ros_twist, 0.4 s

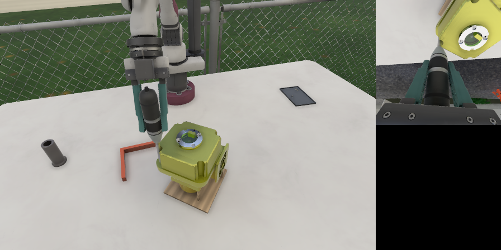R 518 -132 270, 42 -8 -90, 21 98 1, 36. Camera 866 -125 561, -74 15 -65, 22 97 -4

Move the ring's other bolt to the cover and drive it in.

twist: {linear: {x: 0.001, y: 0.000, z: -0.002}, angular: {x: 0.00, y: 0.00, z: 0.00}}
gripper: {position: 0.000}
